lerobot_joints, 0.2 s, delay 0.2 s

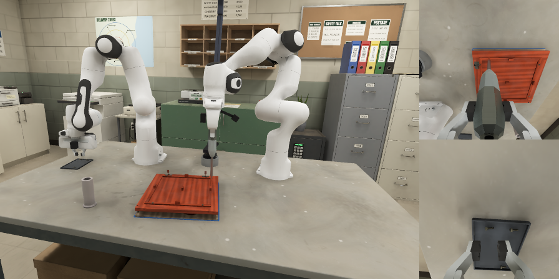R joints -68 14 -4 158 7 8 -90, 162 -725 44, 0 0 -100, -19 98 0, 23. L joints 16 -28 34 154 19 51 -46, 310 71 261, 0 0 -100, 98 18 0, 34. Camera 1290 263 494, -95 -20 -25, -21 98 3
{"right_j1.pos": -68.2, "right_j2.pos": 14.2, "right_j3.pos": -4.4, "right_j4.pos": 158.3, "right_j5.pos": 6.9, "right_j6.pos": 7.5, "right_j7.pos": -90.2, "right_grip.pos": 29, "left_j1.pos": 16.2, "left_j2.pos": -28.0, "left_j3.pos": 33.6, "left_j4.pos": 153.9, "left_j5.pos": 19.2, "left_j6.pos": 51.3, "left_j7.pos": -45.5, "left_grip.pos": 43}

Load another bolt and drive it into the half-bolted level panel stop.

{"right_j1.pos": -68.2, "right_j2.pos": 14.2, "right_j3.pos": -4.4, "right_j4.pos": 158.3, "right_j5.pos": 6.9, "right_j6.pos": 7.5, "right_j7.pos": -90.2, "right_grip.pos": 29, "left_j1.pos": 16.3, "left_j2.pos": -27.2, "left_j3.pos": 33.9, "left_j4.pos": 155.1, "left_j5.pos": 19.3, "left_j6.pos": 49.4, "left_j7.pos": -45.5, "left_grip.pos": 0}
